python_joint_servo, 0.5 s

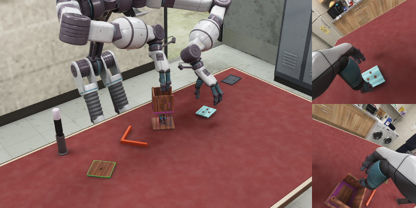R joints 124 29 -111 129 -122 97 -50, 580 -37 248, 4 -2 -100, 88 -48 4, 26, tips 21 35 153, 34 81 154, 9 81 154. L joints 97 60 -103 126 27 -74 98, 613 231 92, 2 -1 -100, -96 -28 -2, 90, tips 21 -3 153, 34 -113 155, 9 -114 155. Torso joints 484. Base. Camera 1909 -1136 1180, -67 53 -51, 63 78 -2
right.servo_j([2.165, 0.506, -1.938, 2.255, -2.136, 1.690, -0.868])
right.gripper.move(0.026)
right.move_thumb(0.021, 0.035, 0.153)
right.move_index(0.034, 0.081, 0.154)
right.move_middle(0.009, 0.081, 0.154)
left.servo_j([1.690, 1.042, -1.801, 2.196, 0.479, -1.295, 1.714])
left.gripper.move(0.090)
left.move_thumb(0.021, -0.003, 0.153)
left.move_index(0.034, -0.113, 0.155)
left.move_middle(0.009, -0.114, 0.155)
torso.move(0.484)
base.move(0.000, 0.000, 0.000)

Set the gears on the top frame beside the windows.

right.servo_j([2.166, 0.507, -1.937, 2.256, -2.136, 1.689, -0.868])
left.servo_j([1.681, 1.021, -1.829, 2.177, 0.452, -1.299, 1.728])
left.move_thumb(0.021, -0.002, 0.154)
left.move_middle(0.009, -0.113, 0.155)
